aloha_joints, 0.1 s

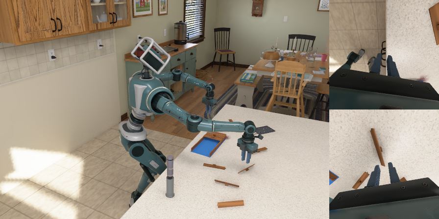R joints 61 75 -56 51 -100 90 -39, 405 -671 93, 0 -1 -100, 23 -97 1, 24. L joints 94 8 -107 62 -78 77 79, 551 28 88, -1 0 -100, 45 -89 0, 17. Torso joints 328. Base. Camera -510 -1784 985, 32 86 -39, 94 -35 0
[1.639, 0.131, -1.867, 1.086, -1.368, 1.352, 1.385, 0.15, 1.064, 1.300, -0.974, 0.896, -1.740, 1.566, -0.675, 0.22, 0.328, 0.000, 0.000, 0.000]

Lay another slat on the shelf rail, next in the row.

[1.639, 0.131, -1.867, 1.086, -1.368, 1.352, 1.385, 0.15, 1.061, 1.301, -0.975, 0.897, -1.740, 1.563, -0.674, 0.22, 0.328, 0.000, 0.000, 0.000]
